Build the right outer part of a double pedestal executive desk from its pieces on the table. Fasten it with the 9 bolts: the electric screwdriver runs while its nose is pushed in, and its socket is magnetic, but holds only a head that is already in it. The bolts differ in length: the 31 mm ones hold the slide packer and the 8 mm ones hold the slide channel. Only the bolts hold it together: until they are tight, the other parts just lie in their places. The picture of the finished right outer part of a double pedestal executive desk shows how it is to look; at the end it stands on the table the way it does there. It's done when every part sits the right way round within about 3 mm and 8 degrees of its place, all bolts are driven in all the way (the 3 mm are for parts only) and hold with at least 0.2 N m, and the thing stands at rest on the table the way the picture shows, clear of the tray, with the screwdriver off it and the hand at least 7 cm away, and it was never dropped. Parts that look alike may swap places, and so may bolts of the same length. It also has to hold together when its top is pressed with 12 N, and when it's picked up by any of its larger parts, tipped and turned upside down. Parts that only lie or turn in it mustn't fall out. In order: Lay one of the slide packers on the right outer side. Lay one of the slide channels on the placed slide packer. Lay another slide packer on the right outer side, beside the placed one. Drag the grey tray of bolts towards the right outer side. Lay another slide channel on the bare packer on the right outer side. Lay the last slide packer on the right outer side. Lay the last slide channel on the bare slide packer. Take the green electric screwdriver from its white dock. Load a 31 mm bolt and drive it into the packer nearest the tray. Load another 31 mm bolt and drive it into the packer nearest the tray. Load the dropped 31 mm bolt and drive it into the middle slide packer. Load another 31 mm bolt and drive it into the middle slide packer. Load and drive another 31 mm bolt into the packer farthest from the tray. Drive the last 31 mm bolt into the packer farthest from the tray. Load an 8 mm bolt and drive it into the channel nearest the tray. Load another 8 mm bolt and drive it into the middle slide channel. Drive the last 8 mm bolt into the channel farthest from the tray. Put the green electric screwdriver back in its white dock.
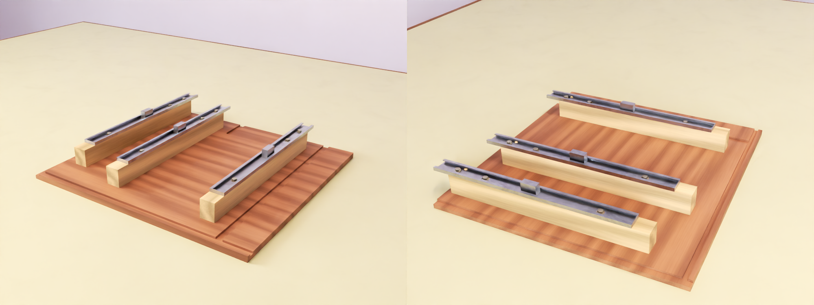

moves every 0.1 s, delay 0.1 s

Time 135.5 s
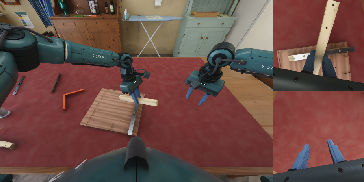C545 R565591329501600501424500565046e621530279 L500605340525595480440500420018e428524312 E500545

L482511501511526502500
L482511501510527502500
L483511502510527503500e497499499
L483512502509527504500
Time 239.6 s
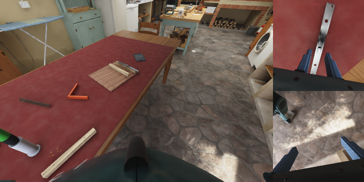C545 R622610267502600502572497569110e622502212 L313623295500600499491499400034e366540251 E500545

L499511500
L500507500
hold
L500501500
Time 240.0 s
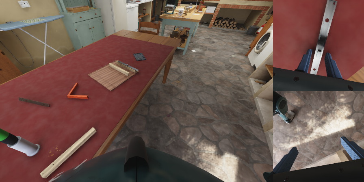C545 R622608267502600502572497570110e621501212 L313626295500600499491499400034e366541252 E500545

L500501500500500500466
hold
hold
hold
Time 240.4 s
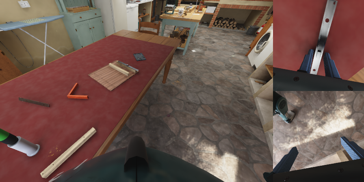C545 R622609267502600502572497569110e621501212 L313626295500600499491499400019e366541253 E500545

hold
hold
hold
hold
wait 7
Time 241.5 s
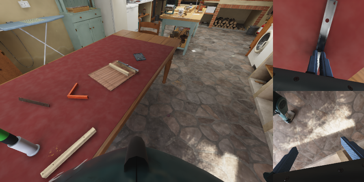C545 R622609267502600502572497569110e621501212 L313626295500600499491499400007e366541253 E500545

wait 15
L500498500
L500495500
L500490500
L501484500
L505479501500498500500
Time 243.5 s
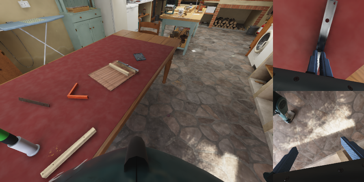C545 R622609267502600502572497569110e621501212 L313623295500600499491499400007e366539250 E500545

L511475503500496500500
L519476505499494500500
L528480508499491500500
L535483511500489500500
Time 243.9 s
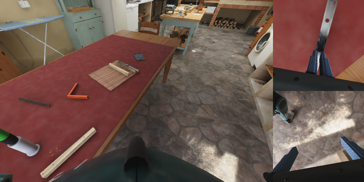C545 R622609267502600502572497569110e621501212 L320613297499600499498499400007e365539239 E500545

L541486513500487499500
L544490513500486499500
L545492513500487499500
L545493513500487499500
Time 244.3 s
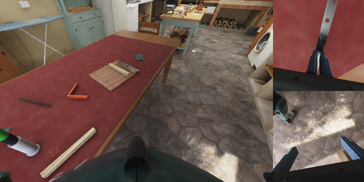C545 R622609267502600502572497569110e621501212 L338607302499600499518499402007e365540234 E500545

L545495513500486499500
L546496513500486499500
L546496513500487499500
L545497513500487499500
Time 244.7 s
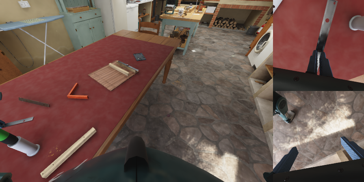C545 R622609267502600502572497569110e621501212 L358605308500600499538499407007e365539235 E500545

L545497513500486500500
L545497513500486500500
L545498513500487499500
L545499513500487499500
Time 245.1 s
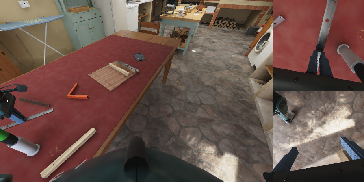C545 R622609267502600502572497569110e621501212 L378603313500600499556499417007e365538242 E500545

L545499512500486500500
L546498512500486500500
L546498512501487499500
L546499513501487499500
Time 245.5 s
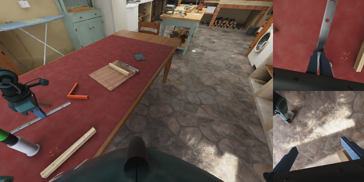C545 R622609267502600502572497569110e621501212 L399603319500600499572499430007e367536254 E500545

L545499514500486499500
L545499514500486500500e513494537
L544499514500486500500
L544500514500487499500
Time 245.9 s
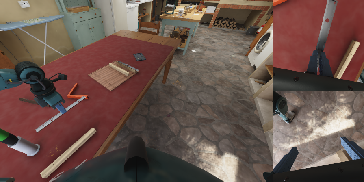C545 R622609267502600502572497569110e621501212 L419603325500600499585499447007e372534270 E500545

L544501513500487499500
L544501513500487500500e523496536
L545500513500487500500
L541500512500488500500
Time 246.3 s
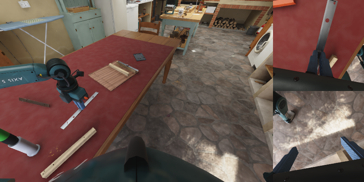C545 R622609267502600502572497569110e622502212 L438604331501600499594499465007e383534286 E500545

L535501509500489499500
L526500507501492499500
L516500505501495500500
L508500503
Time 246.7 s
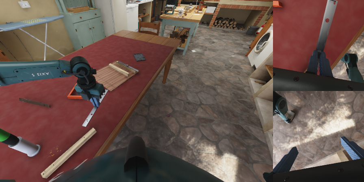C545 R622610267502600502572497569110e622502212 L452604335501600500598499479007e390534295 E500545

L503500501
hold
hold
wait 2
B502498503
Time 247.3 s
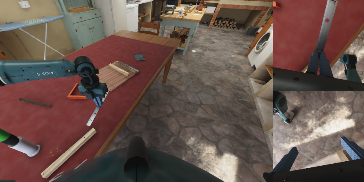C545 R622610267502600502572497569110e622502212 L454604335501600500598499480007e391534295 E500545

B504495506
B506492509
B508490511
B509487514
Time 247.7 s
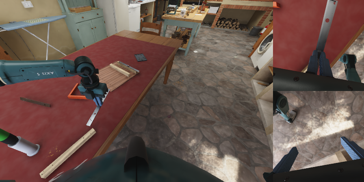C545 R622609267502600502572497569110e622502212 L453604335501600500598499480007e391534295 E500545

B511485517
B513483520
B515481523
B517478525
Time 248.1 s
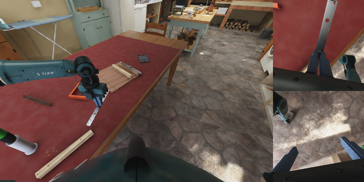C545 R622609267502600502572497569110e622502212 L454604335501600500598499480007e391534295 E500545

B519476527
B520475529
B521473532
B523471534
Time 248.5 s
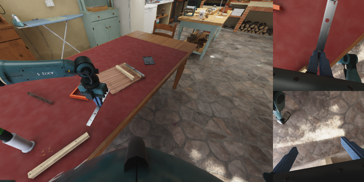C545 R622609267502600502572497569110e622502212 L454604335501600500598499480007e391534295 E500545

B524469535
B525468537
B527467539
B528466540
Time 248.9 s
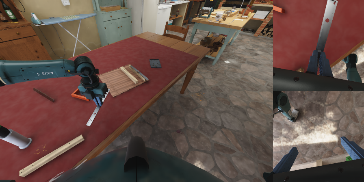C545 R622609267502600502572497569110e622502213 L454604335501600500598499480007e391534295 E500545

L500500501 B528465541
B529464543
B530463544
B530463544
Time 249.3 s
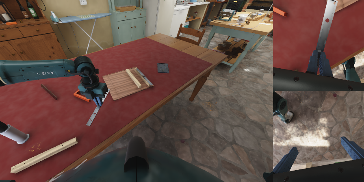C545 R622609267502600502572497569110e622502212 L453604335501600500598499480007e391534295 E500545

B530462544
B530462544
B531462544
B531462544
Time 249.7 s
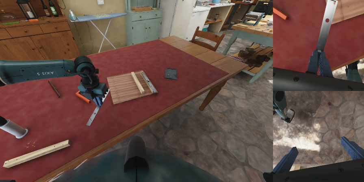C545 R622610267502600502572497569110e622502212 L453604335501600500598499480007e391534295 E500545

B530463544
B529463544
B529464543
B529464542
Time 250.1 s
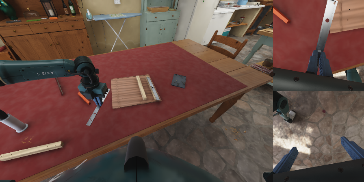C545 R622610267502600502572497569110e622502212 L453604335501600500598499480007e391534295 E500545

B528465540
B527466539
B526468538
B525469537
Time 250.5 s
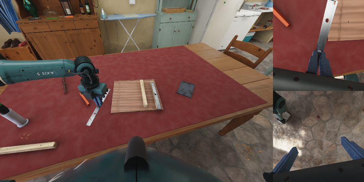C545 R622610267502600502572497569110e622502212 L453604335501600500598499480007e391534295 E500545

B523471535
B522472532
B521474530
B519475528
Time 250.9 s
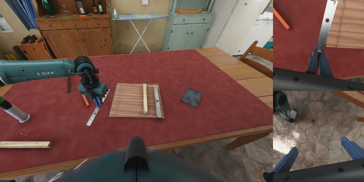C545 R622610267502600502572497569110e622502212 L453604335501600500598499480007e391534295 E500545

B517477526
B516480524
B514482521
B512484518
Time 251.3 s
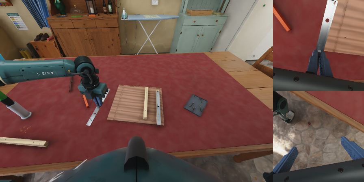C545 R622610267502600502572497569110e622502212 L453604335501600500598499480007e391534295 E500545

B510487516
B509489513
B507491510
B504494507
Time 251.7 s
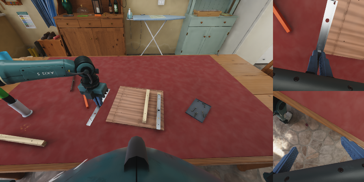C545 R622610267502600502572497569110e622502212 L453604335501600500598499480007e391534295 E500545

B502497504
hold
hold
hold
hold
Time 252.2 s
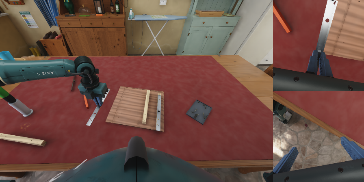C545 R622610267502600502572497569110e622502212 L453604335501600500598499480007e391534295 E500545

hold
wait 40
L504500500
L509500501
L517500503
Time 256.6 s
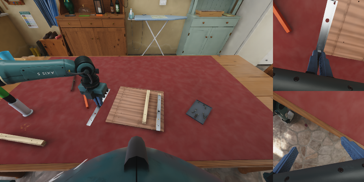C545 R622609267502600502572497569110e622502212 L455604335501600500598499480007e392534296 E500545

L525500504
L533500504
L539500505
L543501505500499500500
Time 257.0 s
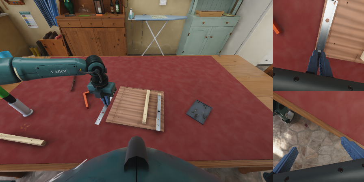C545 R622609267502600502572497569110e622502212 L467604337501600500598499480007e403535304 E500545

L544502506
L544502506
L543501506
L543503506
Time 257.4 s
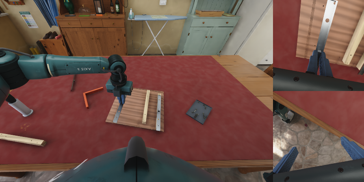C545 R622609267502600502572497569110e622502212 L486605340501600499598499480007e420537311 E500545

L544505507e542502510
L542508506501499500500
L538510505
L531513504
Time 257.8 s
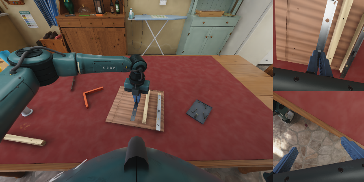C545 R622609267502600502572497569110e621501212 L505607343500600500598500481007e439539314 E500545

L523515504
L514514503
L507511502
L502508501
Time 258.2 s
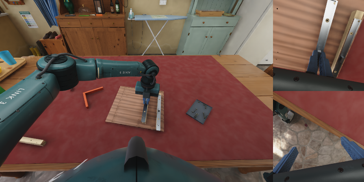C545 R622609267502600502572497569110e621501212 L514613344500600500598500481007e447543314 E500545

L501505500
L500502500
hold
L500500500
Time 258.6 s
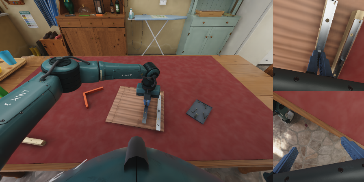C545 R622609267502600502572497569110e621501212 L514615344501600500598500481007e447544314 E500545

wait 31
L500501500499500500500
L499504499498500501500
L499506499498499501500
L500505499
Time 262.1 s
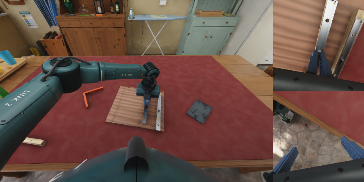C545 R622609267502600502572497569110e621501212 L514617344500600498598500482007e448545314 E500545

hold
L500501500
hold
hold
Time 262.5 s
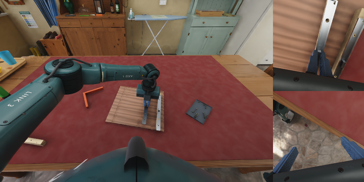C545 R622609267502600502572497569110e621501212 L514618344500600498598500482007e448545314 E500545

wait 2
L499502501
L499504501
L499504500
L499505500
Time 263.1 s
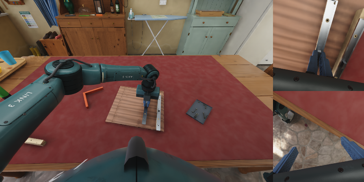C545 R622609267502600502572497569110e621501212 L514619344500600499598500482007e448546314 E500545

L500505500499500500500
hold
hold
hold
L499504500
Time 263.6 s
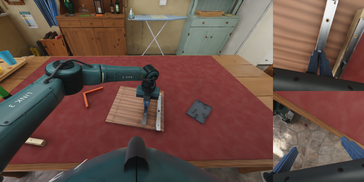C545 R622609267502600502572497569110e621501212 L514619344500600498598500482007e448546314 E500545

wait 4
L499503500
L499502500499500500515
L499501500499500500507
hold
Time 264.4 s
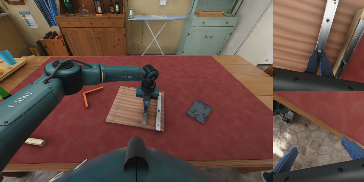C545 R622609267502600502572497569110e621501212 L514619344500600498598499482015e448546314 E500545

hold
hold
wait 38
L500498499
L500495499
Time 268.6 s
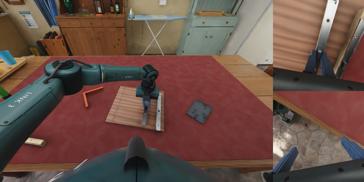C545 R622609267502600502572497569110e621501212 L514619344500600497598499482014e448546314 E500545

L499488500500501500500
L496482499500502500500
L489479496500505500500
L482477492500508500500
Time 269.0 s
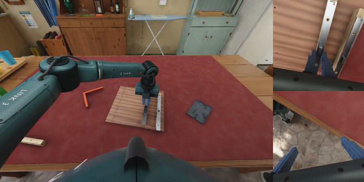C545 R622609267502600502572497569110e621501212 L511612343500600498598499478014e444542314 E500545

L473479488500512500500
L464482485500515500500
L459487484500517500500
L458490483500518500500
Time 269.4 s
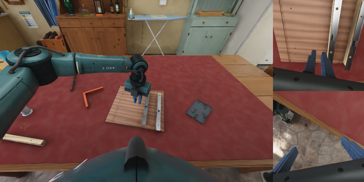C545 R622609267502600502572497569110e621501212 L497604337500600498591499458014e427536313 E500545

L458492482500518500500
L457494481500517500500
L456496482499517500500
L457496482499518500500
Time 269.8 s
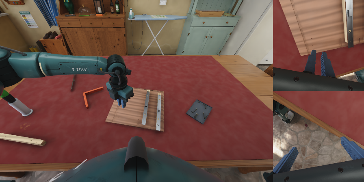C545 R622609267502600502572497569110e621501212 L478600329500600499576499435014e407534306 E500545

L457497482500518500500
L458498482500517500500
L458498482500516500500
L458498483500517500500
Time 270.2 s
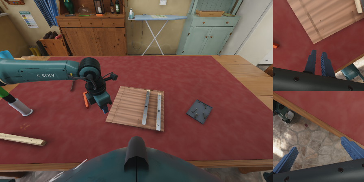C545 R622609267502600502572497569110e621501212 L459599320501600499556499417014e389533294 E500545

L458499482500517501500
L458500481500517501500
L458500482500517500500e472499458
L457500482500517500500
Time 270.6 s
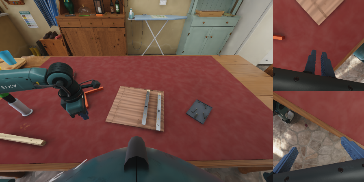C545 R622610267502600502572497569110e622502212 L440600312500600500532500405014e375535276 E500545

L457501481499517500500
L458501481499518500500
L458500482500518500500
L458500482501517501500
